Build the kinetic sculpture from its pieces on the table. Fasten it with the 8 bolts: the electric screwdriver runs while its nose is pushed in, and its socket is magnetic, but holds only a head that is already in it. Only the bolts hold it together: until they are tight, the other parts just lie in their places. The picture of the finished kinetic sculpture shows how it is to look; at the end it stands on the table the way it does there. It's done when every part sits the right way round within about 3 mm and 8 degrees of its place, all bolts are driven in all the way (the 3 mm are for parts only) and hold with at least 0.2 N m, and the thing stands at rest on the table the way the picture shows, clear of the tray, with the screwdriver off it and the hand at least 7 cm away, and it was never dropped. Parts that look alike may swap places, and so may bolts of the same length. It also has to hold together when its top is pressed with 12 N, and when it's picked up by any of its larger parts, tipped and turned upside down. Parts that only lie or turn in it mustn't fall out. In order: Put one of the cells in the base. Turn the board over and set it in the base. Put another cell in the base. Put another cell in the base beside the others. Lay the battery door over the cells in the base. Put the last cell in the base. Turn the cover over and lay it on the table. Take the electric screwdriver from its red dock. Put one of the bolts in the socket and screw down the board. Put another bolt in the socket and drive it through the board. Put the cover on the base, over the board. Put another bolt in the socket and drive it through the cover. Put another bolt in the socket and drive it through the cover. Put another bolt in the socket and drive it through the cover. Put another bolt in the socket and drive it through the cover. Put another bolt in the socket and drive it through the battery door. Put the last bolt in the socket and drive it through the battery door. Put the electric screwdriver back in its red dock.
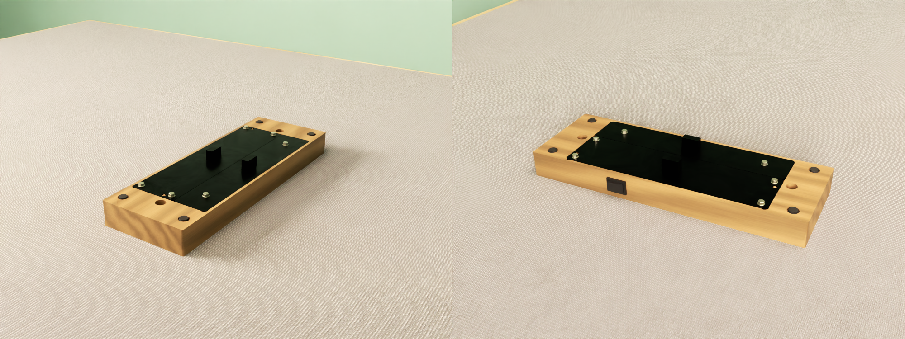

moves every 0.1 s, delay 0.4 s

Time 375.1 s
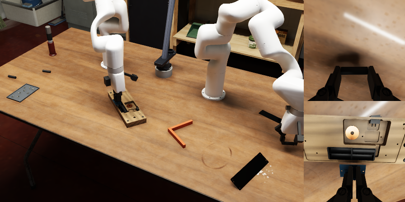C536 R461745589500600500544500410005e437629677 L648754524500600500401500511048e591634589

hold
R500500500
hold
hold
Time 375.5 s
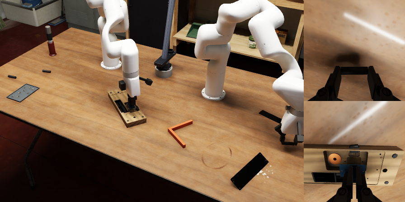C536 R476749587499600501543501410005e441633670 L648754524500600500401500511048e591634589

R500500500
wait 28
R500502500
R500505499
R499508499
R500509499
R500509500
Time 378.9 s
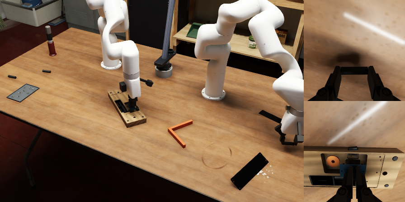C536 R476750586500600500543500410005e442633669 L648754524500600500401500511048e591634589

R501508501
R500506500
R499505500
R498504500
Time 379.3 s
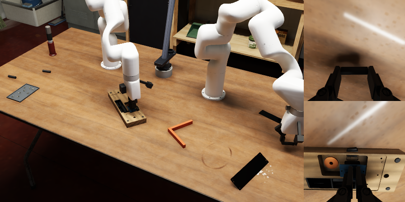C536 R476752586500600500543500410005e442634667 L648754524500600500401500511048e591634589

hold
R499501500
hold
R500501500
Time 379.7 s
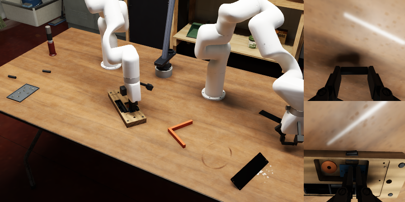C536 R476756586500600500543500410005e442635666 L648754524500600500401500511048e591634589

R500501499
hold
R500501500
hold
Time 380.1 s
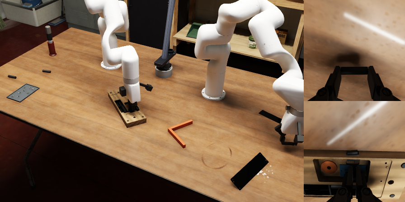C536 R476756586500600500543500410005e442636666 L648754524500600500401500511048e591634589

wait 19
R501500500
R501499500500500501500
R500499500
R500499500
hold
R500500501
